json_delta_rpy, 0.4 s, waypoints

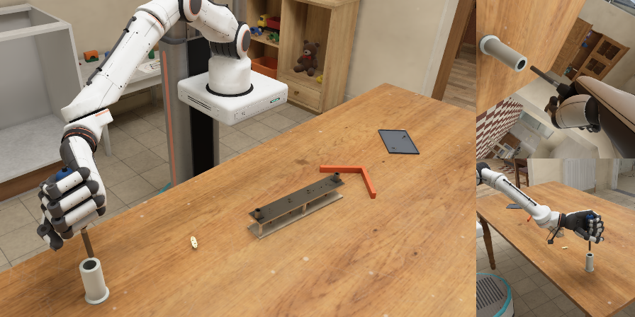R 509 -844 222, 23 -95 -18, 96 26 -11, 0, tips 49 91 146, 29 58 90, 8 54 93, -13 50 87, -30 48 84. Base. Camera 1113 -949 717, -61 58 -55, 68 73 1

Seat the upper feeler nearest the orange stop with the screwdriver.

{"arm": {"position": {"x": -0.3, "y": 0.1, "z": 3.7}, "rotation": {"roll": 0.5, "pitch": 0.1, "yaw": 0.0}, "thumb": {"thumb_x": 0.0, "thumb_y": 0.9, "thumb_z": 0.0}, "index": {"index_x": 0.4, "index_y": 9.1, "index_z": -6.2}, "middle": {"middle_x": -0.9, "middle_y": 9.8, "middle_z": -9.9}, "ring": {"ring_x": -1.1, "ring_y": 7.7, "ring_z": -9.8}, "little": {"little_x": 0.7, "little_y": 8.0, "little_z": -12.8}}, "base": {"forward": -0.1, "left": 0.1, "turn_left": 0.0}}
